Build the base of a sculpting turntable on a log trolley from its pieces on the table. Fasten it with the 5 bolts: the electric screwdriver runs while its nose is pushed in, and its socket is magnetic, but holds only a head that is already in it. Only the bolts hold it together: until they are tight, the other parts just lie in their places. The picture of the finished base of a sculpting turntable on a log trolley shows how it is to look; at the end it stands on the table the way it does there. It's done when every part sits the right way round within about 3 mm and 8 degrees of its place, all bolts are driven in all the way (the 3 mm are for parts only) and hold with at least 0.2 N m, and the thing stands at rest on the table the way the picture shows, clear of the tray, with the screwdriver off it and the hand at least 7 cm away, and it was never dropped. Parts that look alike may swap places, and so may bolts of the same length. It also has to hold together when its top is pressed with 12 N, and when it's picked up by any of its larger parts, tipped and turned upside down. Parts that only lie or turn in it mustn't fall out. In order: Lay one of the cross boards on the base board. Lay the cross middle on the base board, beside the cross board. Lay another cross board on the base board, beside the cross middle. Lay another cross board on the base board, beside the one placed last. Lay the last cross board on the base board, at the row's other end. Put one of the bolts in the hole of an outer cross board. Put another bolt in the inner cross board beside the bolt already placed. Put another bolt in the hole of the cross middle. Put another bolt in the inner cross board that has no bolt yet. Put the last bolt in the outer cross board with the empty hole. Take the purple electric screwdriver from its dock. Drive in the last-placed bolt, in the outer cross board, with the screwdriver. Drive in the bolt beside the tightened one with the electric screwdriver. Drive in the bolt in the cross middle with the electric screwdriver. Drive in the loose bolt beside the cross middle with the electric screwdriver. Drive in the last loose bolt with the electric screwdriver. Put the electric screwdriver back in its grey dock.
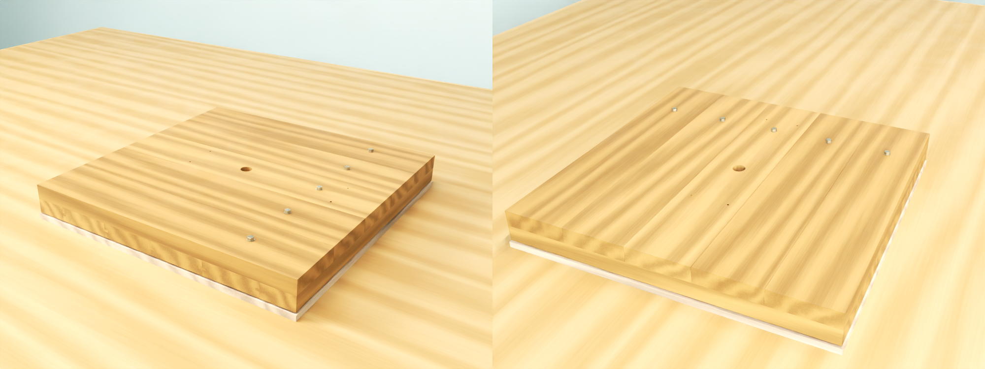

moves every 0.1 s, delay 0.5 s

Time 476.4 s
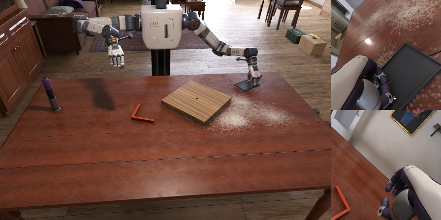C539 R444650517512593464529462412004t518533606i518561608m507544574r490540566l479539560e369621612 L650717588500600500474500596000t518461605i520446605m506456565r490459559l479459553e611692682

Lm500500502
Lt500502501i499497502r500500501l500500501
Lm500500501r500500501
hold
Lm500500501
hold
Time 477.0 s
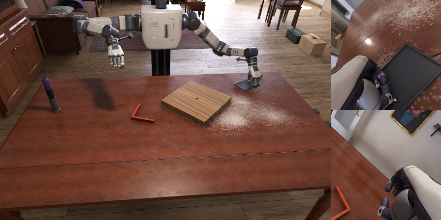C539 R444650517512593464529462412004t518533606i518561608m507544574r490540566l479539560e369621612 L650717587500600500474500596000t518462605i519446605m506456571r490459563l479461557e612691682

hold
Ll501500501
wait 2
L500503500i499497502r500500501
L500501500t500502501m500500501
L500499500501498500500t500504501i499495502
L501497500500495500500r500500501l500500501
L501497500500493500500i499496502
L501498501500492499500
L501500501500493499500
L500503501
L500504500
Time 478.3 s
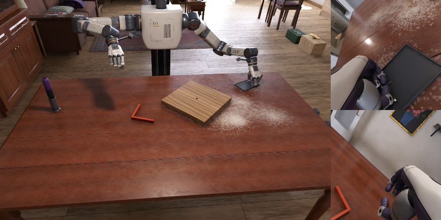C539 R444650517512593464529462412004t518533606i518561608m507544574r490540566l479539560e369621612 L650717587500600500473500596000t518464606i519443606m506457574r490459565l479461559e612691682

L500504500
hold
hold
hold
hold
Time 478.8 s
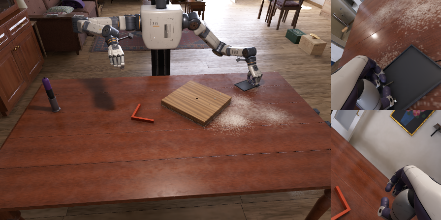C539 R444650517512593464529462412004t518533606i518561608m507544574r490540566l479539560e369621612 L650717587501600500462500593003t518466606i518440608m506457574r490459566l479461560e611692682

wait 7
Lt500499500i500501500
L500502500t500497499i500503499m500500499r500500498l500500498
Lt501494498i501505498m500500497r500500497l500500497
Li501505498r500500497
Lt500496499m500500497r500500497l501500497
Li500502500m500500497r500500497
L500500500m500500497r500500497l500500498
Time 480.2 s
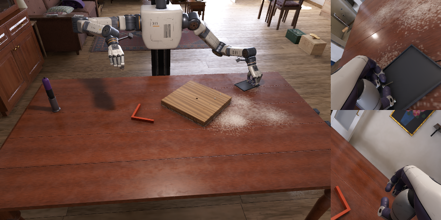C539 R444650517512593464529462412004t518533606i518561608m507544574r490540566l479539560e369621612 L650717587501600500462501593002t518466606i518440607m506457574r490459566l479461560e611692682

Lt500498499i500502500m500500497r500500497l500500498
Lt500497499i500503499m500500497l500500498
Lm500500497r500499498l500499498
Lr500499498
Lt500501501i500499501m500499498l500499499
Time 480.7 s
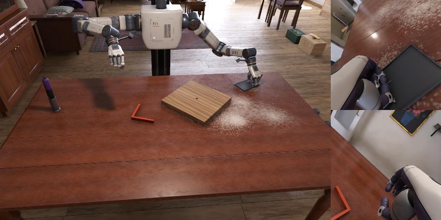C539 R444650517512593464529462412004t518533606i518561608m507544574r490540566l479539560e369621612 L650717587501600500463500593000t518460604i519446605m507457569r490460561l480461555e611692682

Lt500503502i500498502m500499502r500499501l500500501
Lm500500505r500500504l500501503
Lt500501501i500499501m500501506r500501505l500501504
Lt500497499i500502500
L500502500500500501500t500495498i500504499m500500499r500500499l500499500
Lt500495497i500504498m500500497r500500497l501499498
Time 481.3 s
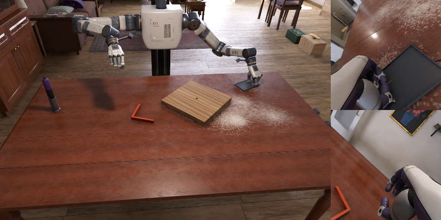C539 R444650517512593464529462412004t518533606i518561608m507544574r490540566l479539560e369621612 L650717587501600500463500593000t518459605i519446606m507456564r490459558l479460552e611692682

Lt500498499i500502499
Lm500499498r500499499l500500499
Lt500497499i500503499r500499499l500500499
Lm500499499
Li501504498m500500498r499499498l500499498
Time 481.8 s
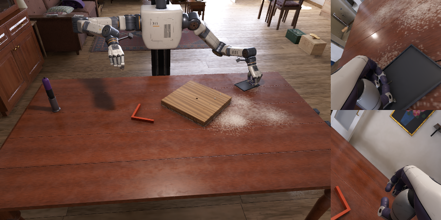C539 R444650517512593464529462412004t518533606i518561608m507544574r490540566l479539560e369621612 L650717587501600500463500593000t518460605i519446607m507457570r490459562l478460556e611692682

Lt501496498
Lm500500498r500499498
L500501500
Lt500498500i500503499
Lm500500501r500500501l500500501
